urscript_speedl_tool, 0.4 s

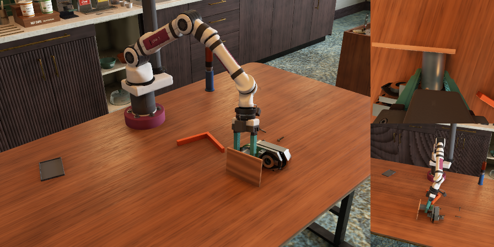R 158 701 994, -5 94 -34, -76 19 63, 47. Camera 737, -3 49 87, 100 5 0

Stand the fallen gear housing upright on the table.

speedl(in_tool([-0.001, 0.052, -0.013, 0.00, 0.00, 0.00]), a=5)
rq_move(136)
